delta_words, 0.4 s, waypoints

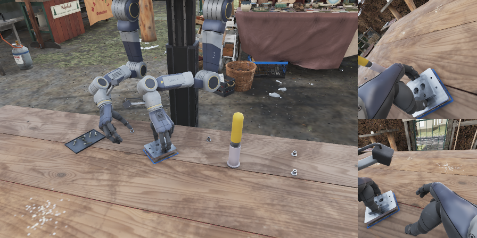R -249 591 838, 64 74 -18, -26 0 -96, 83, tips 15 -2 124, 24 95 126, 7 96 126, -10 40 66, -21 39 59. L -97 620 797, -2 100 1, -53 -2 85, 55, tips 15 -12 124, 24 -81 125, 6 -81 125, -10 -43 56, -22 -41 51. Base. Camera 662, -2 54 84, 100 4 0

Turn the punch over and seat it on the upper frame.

R right 0 close 1t500499500i500500500m500500500r500500499l500500500 L left 3 near 2 tipnear 1 tipright 1 close 15t503462491i499518497m500517496r500500500l500500500 B500500500
